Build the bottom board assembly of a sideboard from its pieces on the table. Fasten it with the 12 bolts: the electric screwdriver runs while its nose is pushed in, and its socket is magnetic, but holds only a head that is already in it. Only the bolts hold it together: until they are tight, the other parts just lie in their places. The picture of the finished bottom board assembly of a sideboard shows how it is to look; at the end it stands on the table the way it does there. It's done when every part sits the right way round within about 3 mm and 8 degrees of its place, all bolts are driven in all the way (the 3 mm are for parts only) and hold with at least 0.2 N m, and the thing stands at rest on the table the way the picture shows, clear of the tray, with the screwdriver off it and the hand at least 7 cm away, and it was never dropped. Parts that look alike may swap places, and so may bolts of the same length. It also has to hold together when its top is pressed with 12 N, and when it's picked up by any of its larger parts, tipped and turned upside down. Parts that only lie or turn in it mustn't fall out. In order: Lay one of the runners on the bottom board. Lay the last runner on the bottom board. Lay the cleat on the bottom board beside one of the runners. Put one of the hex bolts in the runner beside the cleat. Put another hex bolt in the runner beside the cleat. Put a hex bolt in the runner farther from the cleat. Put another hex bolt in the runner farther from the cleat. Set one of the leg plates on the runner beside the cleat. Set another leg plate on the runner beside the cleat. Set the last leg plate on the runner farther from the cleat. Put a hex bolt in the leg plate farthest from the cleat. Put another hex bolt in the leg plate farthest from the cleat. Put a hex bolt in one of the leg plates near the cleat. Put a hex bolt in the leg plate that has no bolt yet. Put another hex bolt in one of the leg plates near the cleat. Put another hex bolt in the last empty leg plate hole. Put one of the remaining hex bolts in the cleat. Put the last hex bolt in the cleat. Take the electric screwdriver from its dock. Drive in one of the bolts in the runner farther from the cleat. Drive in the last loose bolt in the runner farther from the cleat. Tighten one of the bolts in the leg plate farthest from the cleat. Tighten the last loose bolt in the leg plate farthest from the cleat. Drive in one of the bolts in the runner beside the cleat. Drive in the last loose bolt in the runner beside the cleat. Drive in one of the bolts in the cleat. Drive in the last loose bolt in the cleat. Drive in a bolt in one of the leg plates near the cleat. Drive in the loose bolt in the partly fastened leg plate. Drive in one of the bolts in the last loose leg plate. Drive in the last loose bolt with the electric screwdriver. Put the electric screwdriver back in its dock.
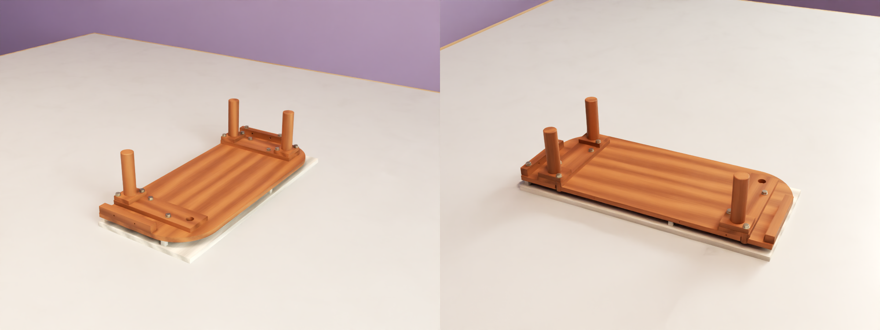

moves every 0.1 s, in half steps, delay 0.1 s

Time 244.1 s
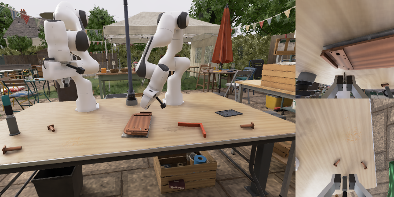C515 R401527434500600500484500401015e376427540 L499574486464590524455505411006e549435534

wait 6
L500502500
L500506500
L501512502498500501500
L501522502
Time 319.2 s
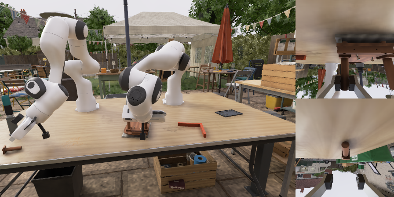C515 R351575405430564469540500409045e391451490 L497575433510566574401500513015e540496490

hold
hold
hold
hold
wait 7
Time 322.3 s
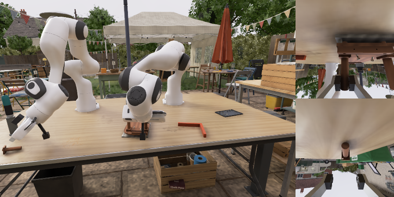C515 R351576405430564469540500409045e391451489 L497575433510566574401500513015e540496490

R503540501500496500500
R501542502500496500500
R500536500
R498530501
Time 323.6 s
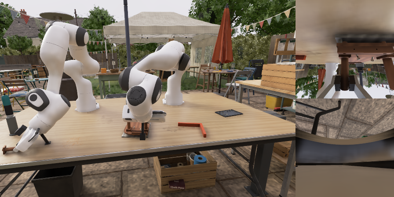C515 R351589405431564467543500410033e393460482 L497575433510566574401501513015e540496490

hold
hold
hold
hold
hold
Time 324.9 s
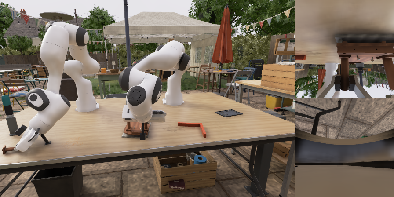C515 R351589405431564467543500410015e393460482 L497575433510566574401501513015e540496490

hold
hold
hold
hold
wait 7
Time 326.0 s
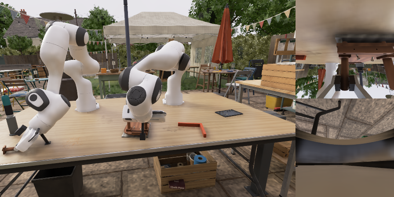C515 R351589405431564467543500410015e393460482 L497575433510566574401501513015e540496490

hold
hold
hold
hold
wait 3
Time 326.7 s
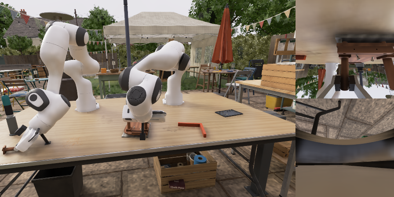C515 R351589405431564467543500410015e393460482 L497575433510566574401501513015e540496490

hold
hold
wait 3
L500504500500500500516
hold
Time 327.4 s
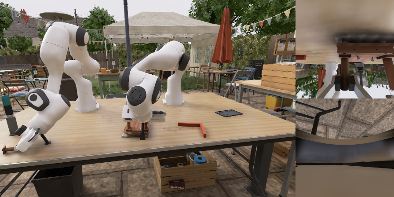C515 R351589405431564467543500410015e393460482 L497575433510566574401501513015e540496490

hold
hold
L499498498
R500498500 L499496498
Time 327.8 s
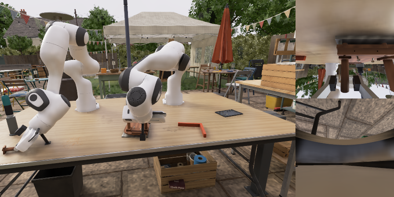C515 R351589405431564467543500410015e393460482 L497575433510566574401501513031e540496490

R500496500 L498494497
R500486500 L499486494
R503474501 L500478491
R504462507 L505466488
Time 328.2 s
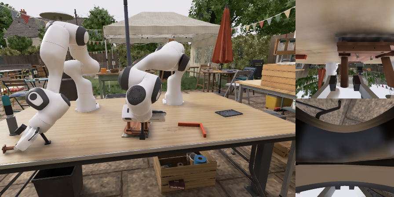C515 R351587405431564467543500410015e392459483 L497573432510566574401501513031e540497490

R504456519 L512458489500498500481
R506454536 L528454496500494496500
R514458554 L546454504499490489500
R526464575 L566460516495482480500
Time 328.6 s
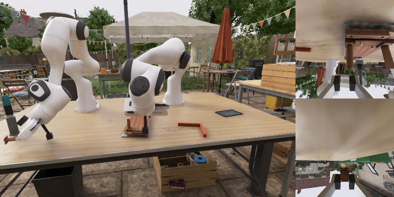C515 R353578411431564467543500410015e391451489 L501565430509566574401503510012e541493490

R536470588 L580464524494472469500
R543472593 L590468530492464461500
R548472590504500500500 L590474534492458457500
R556474588508500498500 L591478531492456454500
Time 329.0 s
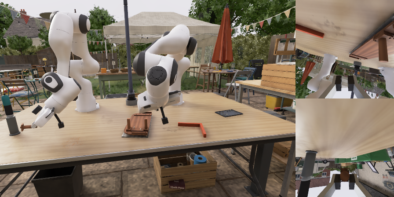C515 R360571428431564466544499410015e391441502 L517558436510567573404526489012e551475494

R560476586511498496500 L591484527492456454500
R565478583519498494500 L588486526492456454500
R570480580525496491500 L587486529494456453500
R574484578530494488500 L585490533494456453500
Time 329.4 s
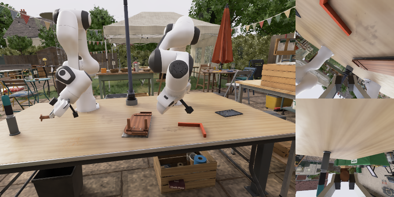C515 R373566446434570471546507411015e388432517 L536555442508568573427554458012e557461501

R579486575533492486500 L587494532494454453500
R584488572537492484500 L591496531495454455500
R589490569538492481500 L593500530497454454500
R593492567538490478500 L591500531497454454500
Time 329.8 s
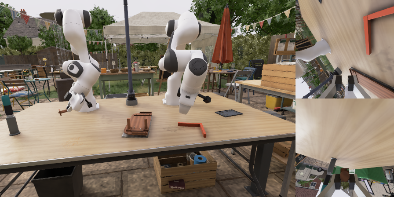C515 R389563461443581486553522418015e385428530 L554554449506567574467571438012e561453508

R595492566542490476500 L591502531496452452500
R594494562543488474500 L593504530499452453500
R596494556542488472500 L592508529499452453500
R597496551542486469500 L590512530499452453500
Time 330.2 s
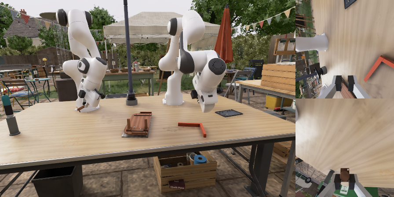C515 R408562475457590506564535431015e384427536 L573554455503567574517573434012e564449512

R599496550544484468500 L587512532500452454500
R602496546547484465500 L587516532502454455500
R607496543547482462500 L587518532502454455500
R611496539547482457500 L587522532502452455500e512508493
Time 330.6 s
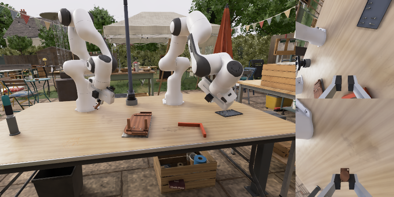C515 R428561485476592531579537451015e388428535 L592557462499566575561560448012e568448513

R612496536546480456500 L588524531504450454500
R611498530545480454500 L587530532505452456500
R610500525543482453500 L585532533505452456500
R609502519540484457500e569532455 L582536532506454458500
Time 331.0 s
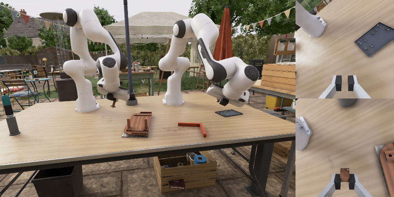C515 R450561492496582557594522475015e398431528 L610563469493565575591535478012e572451511

R608502513534486463500 L579542531507454459500
R609502506526490472500 L576550526505460465500
R608502501516496480500 L570550523504468470500
R608504497509498488500 L556548519504478479500
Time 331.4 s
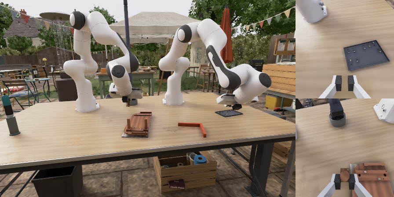C515 R473561495507568573599504487015e411438519 L626572475487565575599509510012e577458507

R609506489 L541540516502488487500
R602508482 L525530509502496495500
R592508476e548544480 L515516506
R573514475 L505506502500500500500
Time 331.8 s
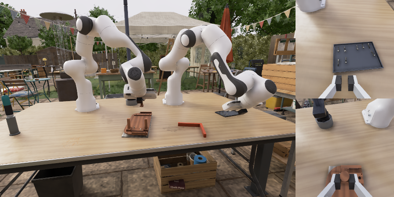C515 R494562492508566575599501488015e421446514 L634579478485564575598500519012e581464503

R556522478
R535528485 L500500500
R519526494
R507520496
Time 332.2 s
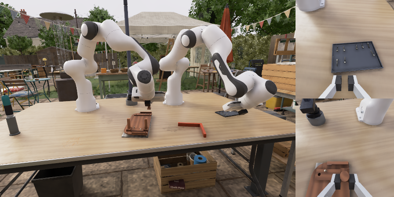C515 R504566488509566575599501488015e429454510 L635580478485564575598500519012e581465503

R502512499
hold
R500502500
hold
hold
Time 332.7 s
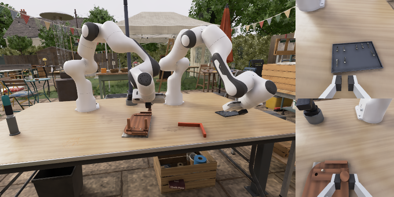C515 R504568488509566575599500488015e430455509 L634580478485564575598500519012e581465503

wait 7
R500502500
R499504503496500500500
R498508505489500501500
R500514509480500502500
R500520509474498503500
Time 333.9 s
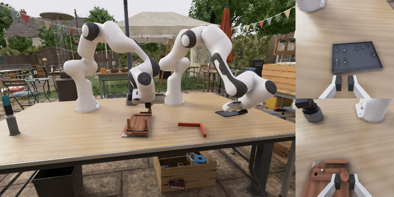C515 R504569489509568573599500488015e430455510 L634580478485564575598500519012e581465503

R503518510477498504500
R503514505483500503500
R501510502489500501500
R501508502
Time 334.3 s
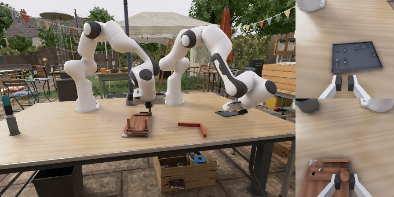C515 R504573490507578562599500488015e430452514 L634580478485564575598500519012e581465503

hold
R499504503
R499502503
R500502504502500499500
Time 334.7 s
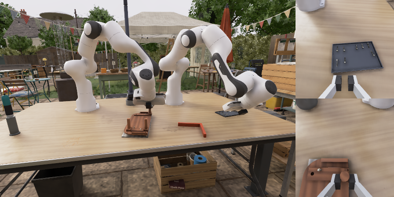C515 R504574490507580560599500488015e431452515 L634580478485564575598500519012e581465503

R499502503504500500500
R499502503509500500500
R499502498511500499500
R499502498512500498500
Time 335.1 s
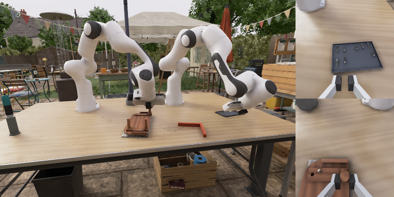C515 R504574490507578562599500488015e431453514 L634580478485564575598500519012e581465503

R498502497515500498500
R500502496515500498500
R500502496515500498500
R499502494512500498500
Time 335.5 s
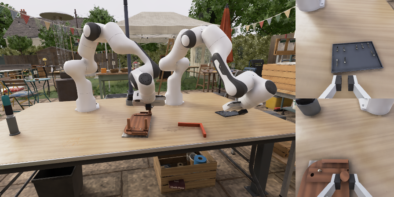C515 R504574490508572569599500488015e431456511 L634580478485564575598500519012e581465503

R500500496511500499500
R500500496
hold
R500500500502500499500
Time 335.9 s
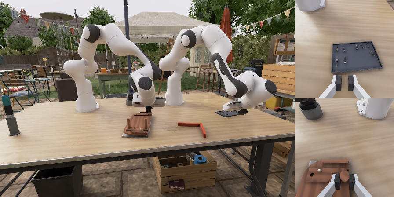C515 R504574489508567574599500488015e432458508 L634580478485564575598500519012e581465503

hold
hold
hold
hold
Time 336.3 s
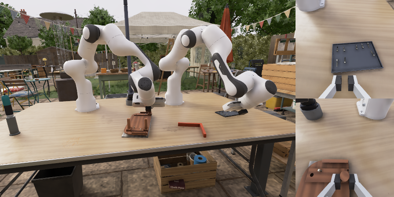C515 R504574489509566574599500488015e432458507 L634580478485564575598500519012e581465503

hold
hold
hold
R500502500
R501504497e507502505
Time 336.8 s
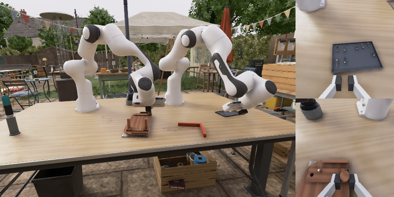C515 R504574489509566574599500488015e432458507 L634580478485564575598500519012e581465503

R501506497
R500504500
hold
hold
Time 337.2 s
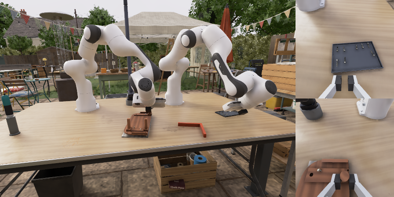C515 R504575489508566575599500489015e433459508 L634580478485564575598500519012e581465503

hold
hold
hold
hold
hold
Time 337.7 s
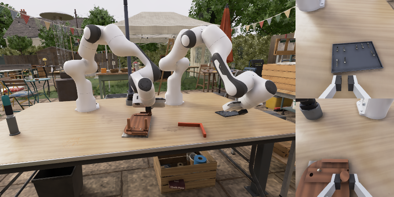C515 R504575489509566575599500488015e432459508 L634580478485564575598500519012e581465503

hold
hold
hold
hold
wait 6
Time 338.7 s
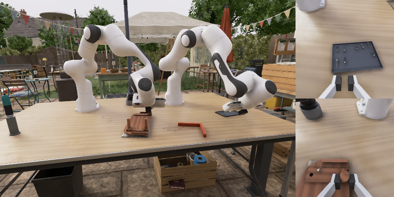C515 R504575489509566574599500488015e432459508 L634580478485564575598500519012e581465503

hold
hold
hold
hold
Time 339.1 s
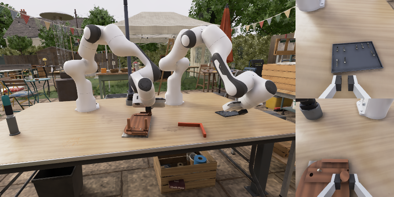C515 R504575489509566574599500488015e432459508 L634580478485564575598500519012e581465503

hold
hold
hold
hold
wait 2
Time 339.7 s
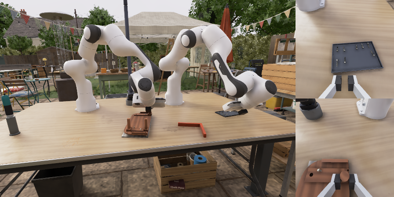C515 R504575489509566574599500488015e432459508 L634580478485564575598500519012e581465503

hold
hold
hold
hold
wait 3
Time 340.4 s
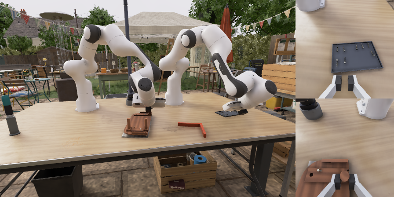C515 R504575489509566574599500488015e432459508 L634580478485564575598500519012e581465503

hold
hold
hold
hold
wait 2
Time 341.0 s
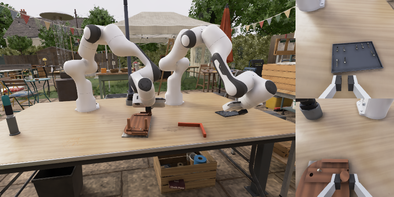C515 R504575489509566574599500488015e432459508 L634580478485564575598500519012e581465503

hold
hold
hold
hold
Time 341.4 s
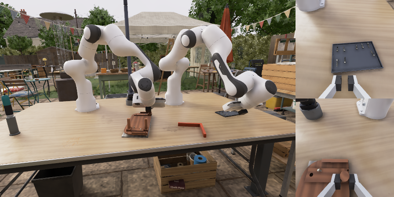C515 R504575489509566574599500488015e432459508 L634580478485564575598500519012e581465503

hold
hold
hold
hold
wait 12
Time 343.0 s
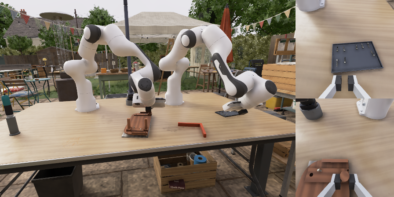C515 R504575489509566574599500488015e432459508 L634580478485564575598500519012e581465503

hold
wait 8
L500504504
L497508511500498500500
L497516523
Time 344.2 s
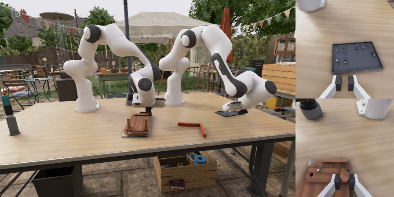C515 R504575489509566574599500488015e432459508 L634580478485564575598500519012e581465503

L494524531499496498500
L495528535499496498500
L493526532
L494522526
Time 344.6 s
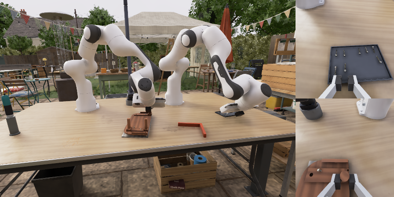C515 R504575488509566574599500488015e432459508 L633585484484564575598500521012e582464503

L497516520500498500500
L499512514
L499508507
L497504504
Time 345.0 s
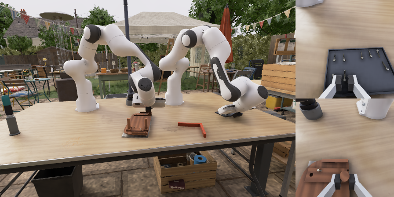C515 R504575488509566574599500488015e432459508 L633588488483564575597500522012e582465503

hold
hold
L500500500500500500489
hold
hold
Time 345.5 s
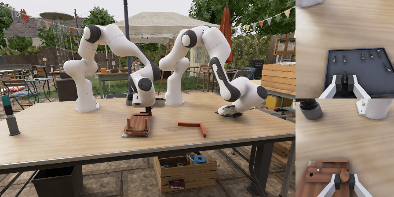C515 R504575488509566575599500488015e432459508 L632589489483564575597500522012e582465503

hold
hold
hold
hold
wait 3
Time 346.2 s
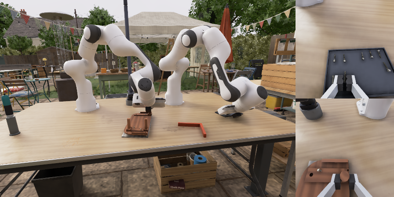C515 R504575488509566575599500488015e432459508 L632589489483564575597500522006e582465503

hold
hold
hold
hold
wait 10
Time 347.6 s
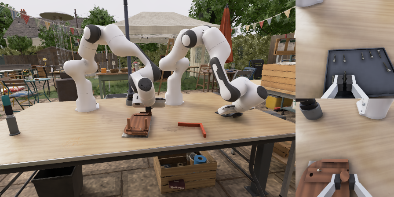C515 R504575488509566575599500488015e432459508 L632589489483564575597500522006e582465503

hold
R500504500498500501516
hold
hold
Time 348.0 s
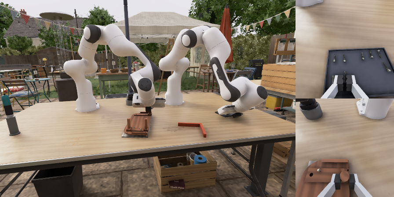C515 R504575488509566574599500488015e432459508 L632589489483564575597500522006e582465503

hold
hold
R500496500
R501494497 L500496500
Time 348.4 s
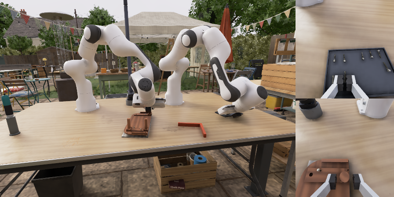C515 R504575489508567574599500488031e433459508 L632589489483564575597500522006e582465503

R502488495 L500488500
R500480491 L500478500
R497470486 L494468506498502501500
R489462481 L484460516499504503500
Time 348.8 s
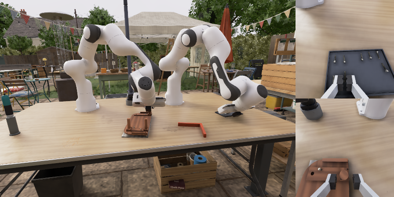C515 R504573488508567574599500488031e432458508 L632586489483564575597500522006e582463504

R476460474500504500500 L471456530497508506500
R460460470499508503500 L457456542496516514500
R446462466498514505500 L446456551494526522500
R434464464497520506500 L435460552493538529500
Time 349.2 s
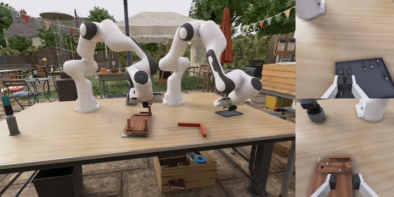C515 R499565483510567573599501485031e427453509 L627578494485565574599505516006e578453511

R425468460493528508500 L427464550492544534500
R423468461492532511500 L422468544491548537500
R420468460491536512500 L419472539490550540500
R421470462489536513500 L417474533493552541500
